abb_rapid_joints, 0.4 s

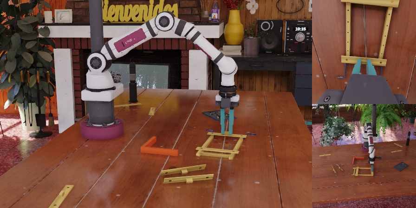R joints -1 54 78 -15 56 84, 491 4 33, 1 0 -100, -99 15 -1, 17. Camera 556 -1611 514, -20 95 -23, 98 20 -1
MoveAbsJ [-0.5,54.3,77.7,-14.8,55.6,83.9], vmax, fine, tool0;
g_MoveTo 17.1;

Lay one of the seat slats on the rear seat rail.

MoveAbsJ [-0.5,54.3,78.1,-14.6,55.0,84.1], vmax, fine, tool0;
g_MoveTo 13.7;
